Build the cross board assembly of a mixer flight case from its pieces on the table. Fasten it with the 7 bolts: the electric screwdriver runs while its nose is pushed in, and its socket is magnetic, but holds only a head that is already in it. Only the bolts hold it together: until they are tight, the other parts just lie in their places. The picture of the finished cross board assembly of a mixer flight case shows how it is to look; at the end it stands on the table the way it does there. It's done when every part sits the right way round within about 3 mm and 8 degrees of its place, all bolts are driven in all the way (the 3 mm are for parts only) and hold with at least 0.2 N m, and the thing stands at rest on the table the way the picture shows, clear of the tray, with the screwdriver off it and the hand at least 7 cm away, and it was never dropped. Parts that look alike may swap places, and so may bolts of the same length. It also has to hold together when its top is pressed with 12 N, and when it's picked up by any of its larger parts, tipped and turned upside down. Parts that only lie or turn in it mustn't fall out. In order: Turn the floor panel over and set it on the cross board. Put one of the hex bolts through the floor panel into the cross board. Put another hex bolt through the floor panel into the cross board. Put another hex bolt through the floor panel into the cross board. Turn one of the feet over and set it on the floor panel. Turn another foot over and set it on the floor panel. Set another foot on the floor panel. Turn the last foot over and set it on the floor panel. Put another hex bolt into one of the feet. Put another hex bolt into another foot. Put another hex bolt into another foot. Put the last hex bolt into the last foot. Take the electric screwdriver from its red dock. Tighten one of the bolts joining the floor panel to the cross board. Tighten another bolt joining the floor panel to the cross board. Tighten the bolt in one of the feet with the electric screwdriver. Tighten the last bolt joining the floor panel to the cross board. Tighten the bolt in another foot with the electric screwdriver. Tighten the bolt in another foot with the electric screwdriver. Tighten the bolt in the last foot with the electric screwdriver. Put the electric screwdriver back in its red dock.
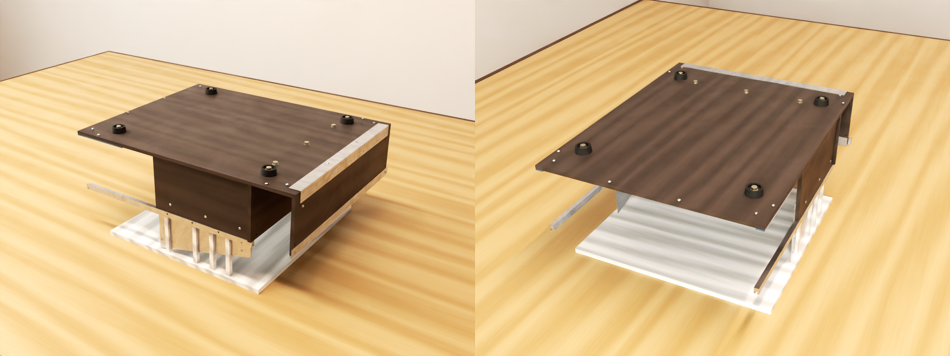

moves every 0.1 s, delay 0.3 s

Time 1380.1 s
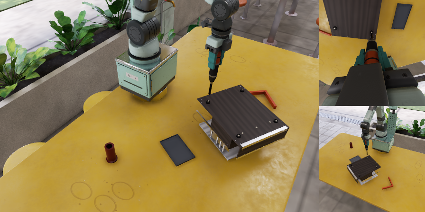C543 R555643459500600500426500432034e499544503

R500512499
R500512499
R500510500
R500508500
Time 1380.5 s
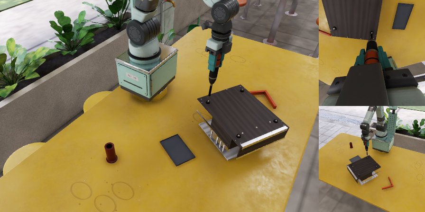C543 R555646459500600501426500432034e501544501

R500506500
R500504500
R500503500
R500502500
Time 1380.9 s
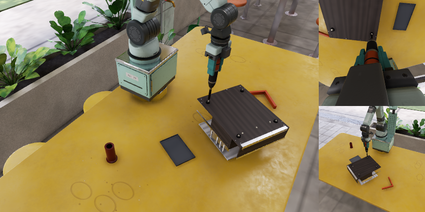C543 R555651459500600501426500432034e503545500

R500502500
hold
R500501500
hold
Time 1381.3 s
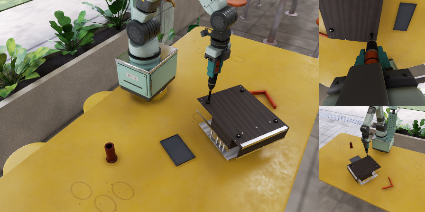C543 R555653459500600501426500432034e504545499

R500500500500498500500
R500500500500490500500
R500500500500483500500
R500500500500480500500
